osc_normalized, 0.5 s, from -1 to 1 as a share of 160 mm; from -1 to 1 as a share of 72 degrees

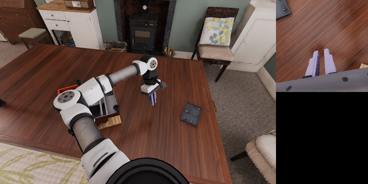R 685 15 123, -26 -20 -94, -87 48 14, 12. Base. Head 11 48. Camera 248 15 683, 66 13 -74, 19 -98 0

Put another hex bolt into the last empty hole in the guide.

[0.028, -0.647, -0.277, -0.223, 0.137, 0.056, 0.78, 0.000, 0.000, 0.000, 0.000, 0.000]
